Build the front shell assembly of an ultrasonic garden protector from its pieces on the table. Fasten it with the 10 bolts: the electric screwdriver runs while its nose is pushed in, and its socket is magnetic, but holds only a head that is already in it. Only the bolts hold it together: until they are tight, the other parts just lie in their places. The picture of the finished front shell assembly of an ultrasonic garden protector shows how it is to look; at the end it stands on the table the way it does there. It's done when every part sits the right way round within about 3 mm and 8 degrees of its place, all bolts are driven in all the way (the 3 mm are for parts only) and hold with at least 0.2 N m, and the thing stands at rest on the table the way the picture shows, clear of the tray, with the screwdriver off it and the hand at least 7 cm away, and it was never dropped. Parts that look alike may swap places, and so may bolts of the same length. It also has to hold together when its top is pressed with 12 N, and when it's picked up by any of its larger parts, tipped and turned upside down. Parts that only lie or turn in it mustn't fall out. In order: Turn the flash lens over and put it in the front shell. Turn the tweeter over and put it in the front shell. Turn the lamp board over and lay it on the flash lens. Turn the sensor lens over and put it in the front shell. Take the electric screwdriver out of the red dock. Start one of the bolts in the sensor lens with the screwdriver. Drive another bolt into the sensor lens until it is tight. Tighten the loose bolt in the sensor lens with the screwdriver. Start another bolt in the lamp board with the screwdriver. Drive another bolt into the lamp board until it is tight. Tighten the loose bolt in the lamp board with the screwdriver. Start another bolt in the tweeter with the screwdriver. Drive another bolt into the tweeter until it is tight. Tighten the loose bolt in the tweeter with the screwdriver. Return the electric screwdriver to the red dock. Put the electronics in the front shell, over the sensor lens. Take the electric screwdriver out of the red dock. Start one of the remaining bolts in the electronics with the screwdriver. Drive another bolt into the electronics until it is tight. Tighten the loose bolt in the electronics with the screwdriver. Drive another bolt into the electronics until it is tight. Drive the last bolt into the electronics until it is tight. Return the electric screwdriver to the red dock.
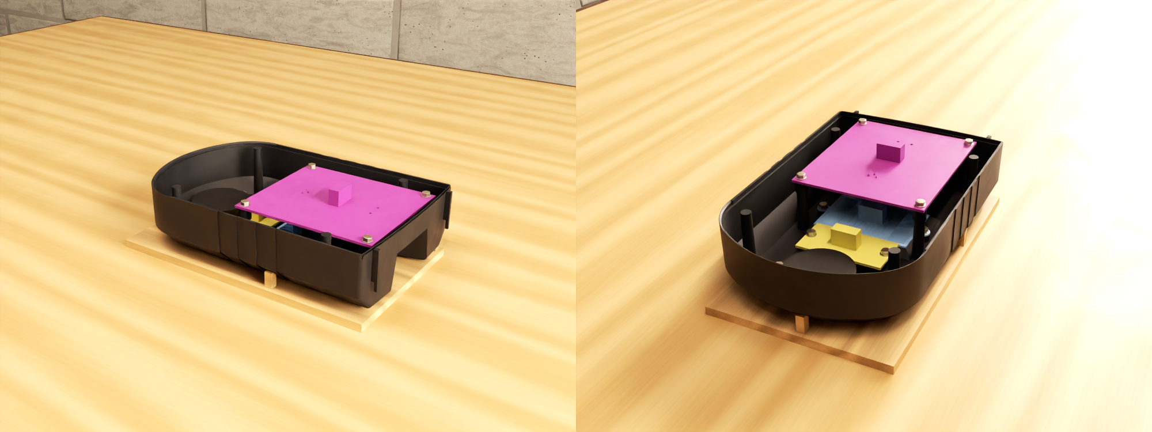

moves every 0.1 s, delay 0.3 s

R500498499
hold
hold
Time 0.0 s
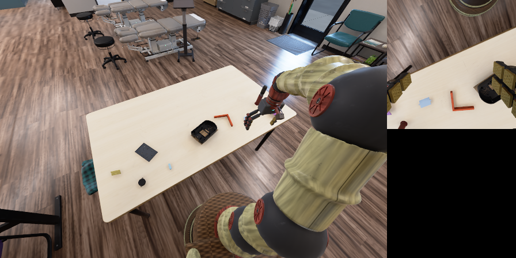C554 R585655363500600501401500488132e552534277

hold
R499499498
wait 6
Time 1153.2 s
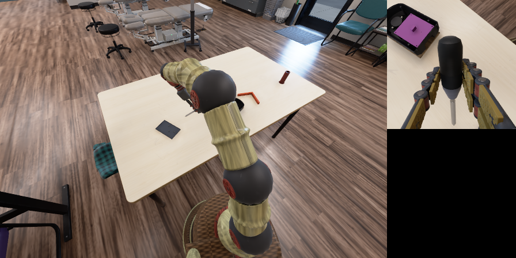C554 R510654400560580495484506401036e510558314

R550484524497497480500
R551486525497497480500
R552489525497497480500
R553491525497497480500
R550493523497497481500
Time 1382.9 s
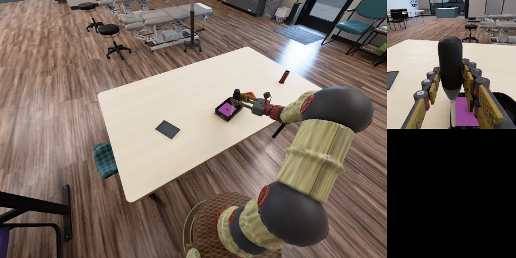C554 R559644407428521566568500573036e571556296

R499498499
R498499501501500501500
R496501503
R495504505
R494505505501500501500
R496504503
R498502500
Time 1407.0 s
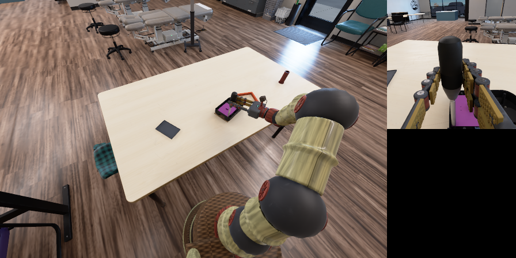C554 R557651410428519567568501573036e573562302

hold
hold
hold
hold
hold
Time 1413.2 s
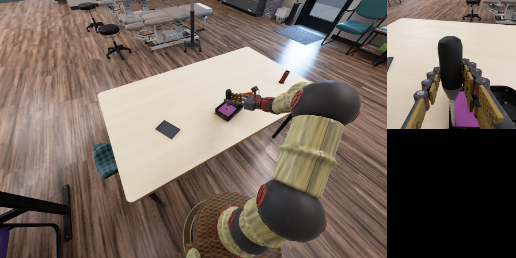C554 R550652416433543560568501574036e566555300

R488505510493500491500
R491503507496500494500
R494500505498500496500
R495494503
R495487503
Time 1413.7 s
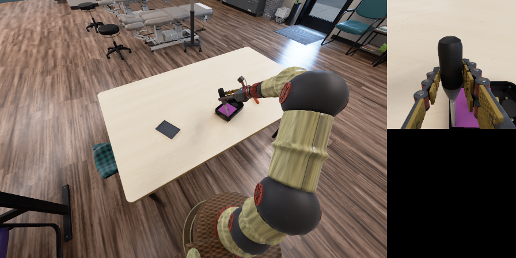C554 R544655422445566550568500574036e558551302

R495482503
R496483503
R497490502
hold
hold
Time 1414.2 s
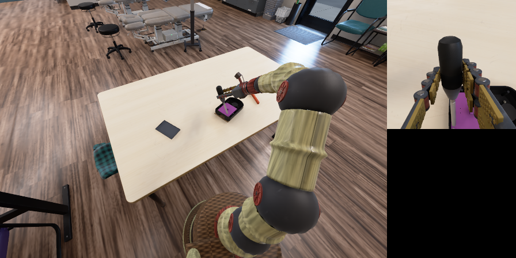C554 R541651424447568550568500573036e556549301

hold
R500497498500500500500
R500497498
hold
hold
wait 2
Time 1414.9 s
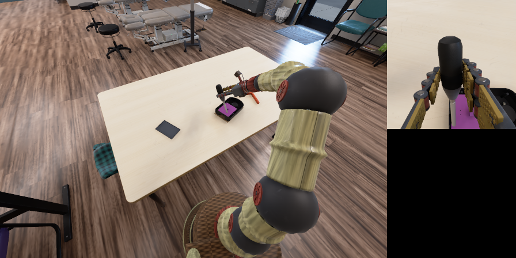C554 R541650425446568550568500573036e556549301

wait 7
B500499500
B502495500
B506487500
B510477500
B514467500
B518458500
B521450500
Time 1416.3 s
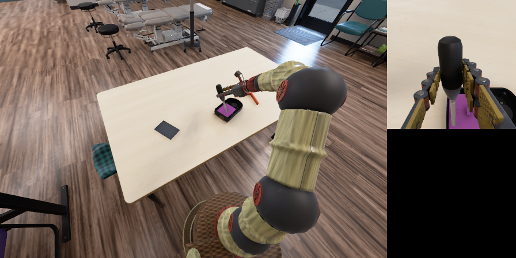C554 R541650425447568550568499573036e556549301

B524444501
B526439501
B528436500
B528433500
B529432500
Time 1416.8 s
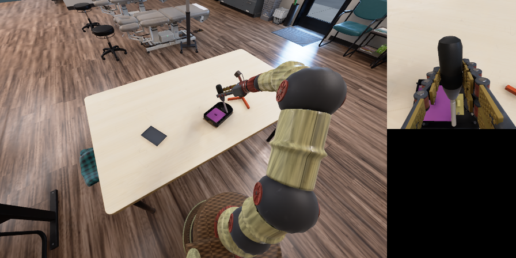C554 R541650425447568550568500573036e553549300

B529432500
B528435500
B526439500
B524444500
B521449501
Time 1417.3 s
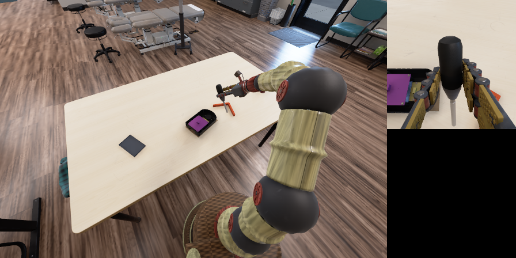C554 R541650425446568550568500573036e552549299

B518457501
B515466500
B511475500
B506484500
hold
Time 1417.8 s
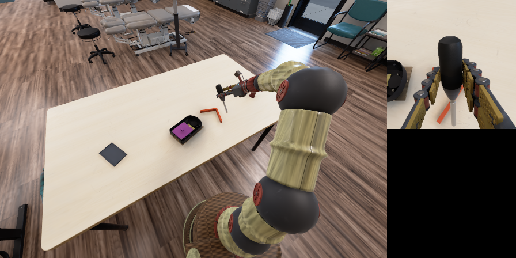C554 R540650424446568550568500573036e553549300

hold
hold
hold
hold
hold
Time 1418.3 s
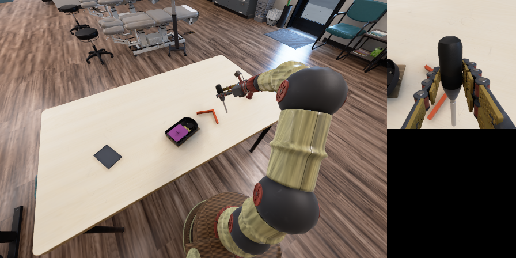C554 R540650424446568550568500573036e555549301

hold
hold
hold
hold
hold
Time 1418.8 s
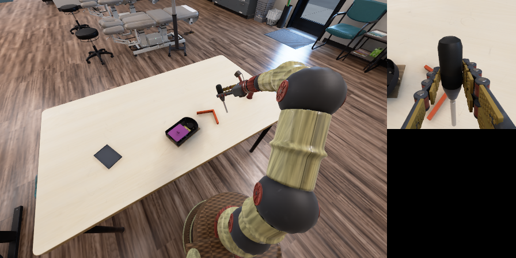C554 R541650425446568550568500573036e556549301

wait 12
R503496501501501500500
R507493503
R515487508503503501500
R522482513504504502500
R529478518505506503500
R534476521506507503500
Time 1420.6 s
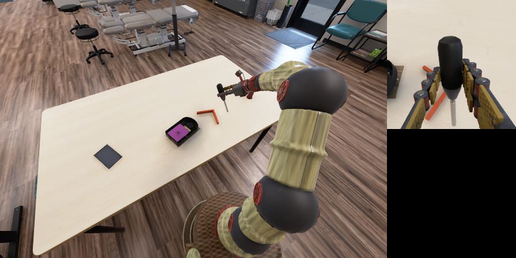C554 R543649426447568551569499573036e556549301

R537475524507508504500
R539476524508508504500
R540477525508508504500
R541479525508508504500
R540482526508508505500
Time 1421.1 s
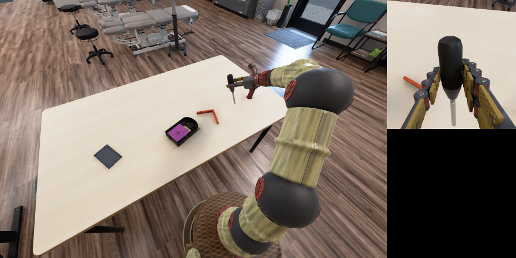C554 R559639437450559563576497564036e561550303

R541485525508508505500
R540488525509508506500
R540490526509507506500
R540495526509507506500
R541497526509507506500
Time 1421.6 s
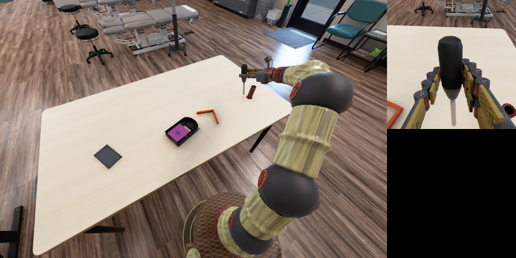C554 R580631450454546576584496553036e569556308

R540500525509507506500
R538500524508506506500
R533501521507505505500
R529500518507505505500
R520500513506504503500
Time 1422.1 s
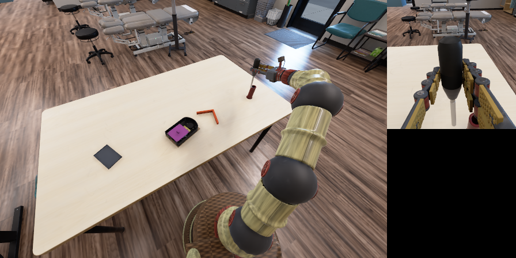C554 R600630464459530586590498544036e580568317

R512499508504503502500
R505497503
hold
hold
hold
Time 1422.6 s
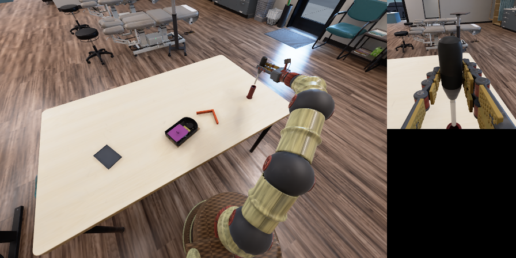C554 R612631471463520591592500538036e587579323

hold
R499498499
hold
hold
hold
hold
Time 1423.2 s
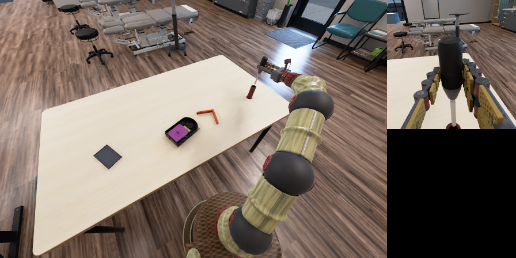C554 R612631472463520591593500538036e587580323

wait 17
R499499498
R499501498
R499506498
R499511498
R499517498
R499521498
R499523498
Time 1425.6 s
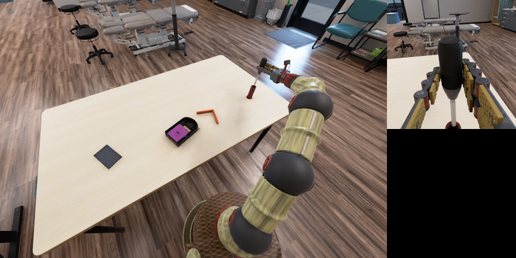C554 R612634472463520591593500538036e587581323

R499524498
R499524498500500500500
R498524499
R499522499
R499519499
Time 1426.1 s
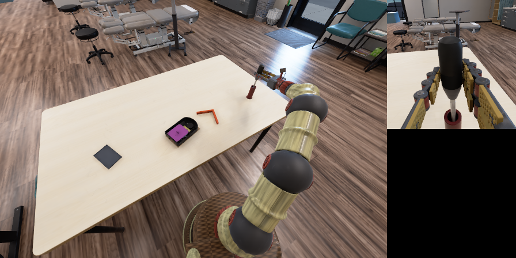C554 R612646471463520591593501538036e589586325

R500512498
R499507498
hold
hold
R499497499
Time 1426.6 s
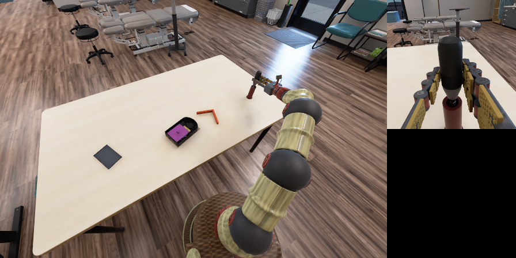C554 R612657471463520591592501538036e590592328

hold
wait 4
R499499498
R499500497
R499502497
R500502498
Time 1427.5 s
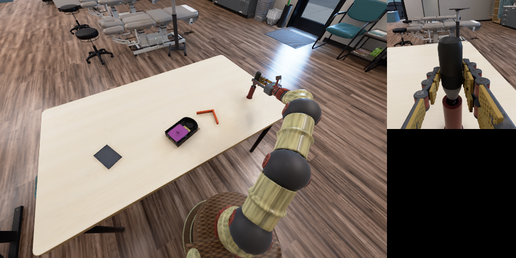C554 R612657471463520591593501538036e590593328

R499503499
R499502499
R499502499
R499502498
R499502498
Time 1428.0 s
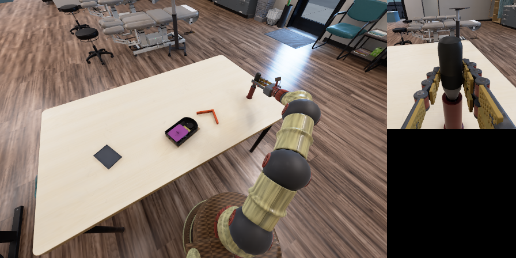C554 R612660471463520591593501538036e590594328

R499502498
R499502499
R499503499
R499497499
hold
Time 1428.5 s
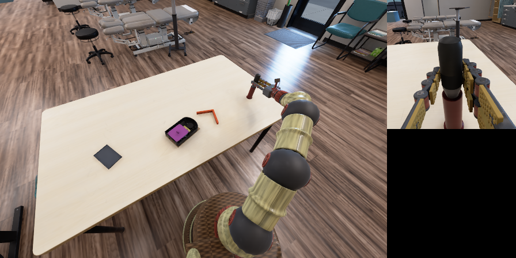C554 R612662471463520591593501538036e591595329

hold
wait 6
R499498500500500500520
hold
hold
hold
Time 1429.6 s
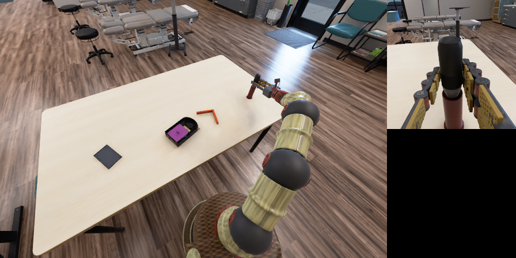C554 R612662471463520591593501538036e591595329

hold
hold
hold
hold
R500498497500500500503
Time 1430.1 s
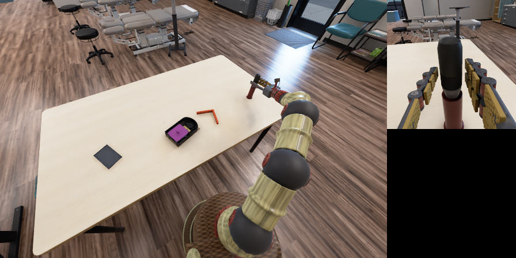C554 R612662471463520590592501538053e591596329

R501497495
R503496490500500500508
R505495485
R507494479500500500507
R508492475
